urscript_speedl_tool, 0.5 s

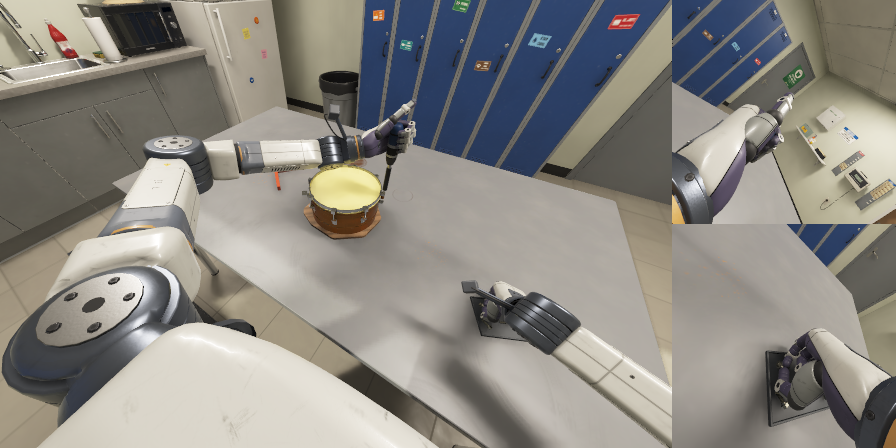R 378 566 222, 1 100 1, 58 -1 81, 0, tips 18 39 105, 19 55 106, 7 45 63, -10 43 56, -22 42 51. L 196 248 500, 83 -12 -54, -52 16 -84, 0, tips 66 -95 80, 22 -40 73, 5 -39 72, -11 -36 70, -28 -40 71. Base. Head 32 48. Camera 564, 0 74 67, 100 0 0

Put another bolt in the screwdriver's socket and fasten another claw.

speedl(in_tool([0.000, 0.000, -0.020, 0.00, 0.00, 0.00]), a=5) # right
rq_move(254) # right
set_thumb([0.001, 0.019, -0.011]) # right
set_index([0.002, -0.019, -0.012]) # right
set_middle([0.000, 0.000, 0.000]) # right
set_ring([0.002, 0.002, -0.001]) # right
set_little([0.000, 0.000, 0.000]) # right
speedl(in_tool([0.000, 0.000, 0.000, 0.00, 0.00, 0.00]), a=5) # left
rq_move(255) # left
set_thumb([0.000, 0.000, 0.000]) # left
set_index([0.000, 0.000, 0.000]) # left
set_middle([0.000, 0.000, 0.000]) # left
set_ring([0.000, 0.000, 0.000]) # left
set_little([0.000, 0.000, 0.000]) # left
set_base([0.000, 0.000, 0.000])
set_head([0.00, 0.00])
